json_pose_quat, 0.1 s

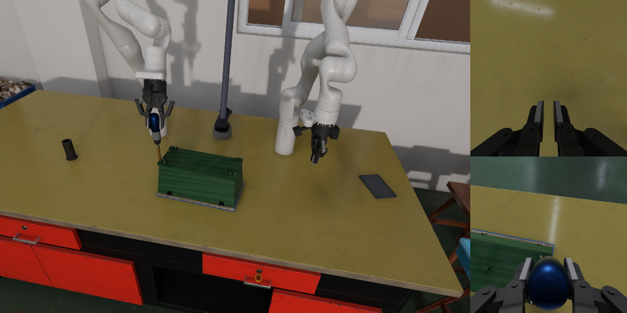R 474 -144 311, 42 6 -90, 13 -99 0, 35. L 432 422 232, 0 0 -100, -99 -17 0, 11. Camera 1310 262 809, -81 -11 -58, -17 98 5
{"right": {"position": [0.474, -0.144, 0.311], "rotation": [0.017, -0.974, -0.063, -0.219], "gripper": 0.035}, "left": {"position": [0.432, 0.422, 0.232], "rotation": [0.000, 0.766, -0.643, 0.003], "gripper": 0.011}}

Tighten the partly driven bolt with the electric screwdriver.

{"right": {"position": [0.474, -0.144, 0.310], "gripper": 0.025}, "left": {"position": [0.432, 0.422, 0.233]}}
